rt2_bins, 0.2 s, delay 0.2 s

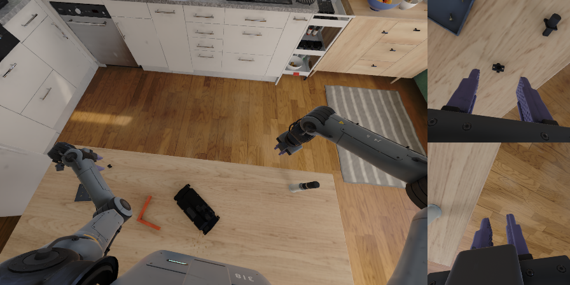R 509 -279 176, 0 0 -100, 77 64 0, 24. L 291 665 88, 0 0 -100, 82 57 0, 56. Base. Head 10 68. Camera 216 10 864, 37 7 -93, 18 -98 0

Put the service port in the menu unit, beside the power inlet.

0 128 128 128 128 128 128 190 128 129 125 128 128 128 103 128 128 128 128 128
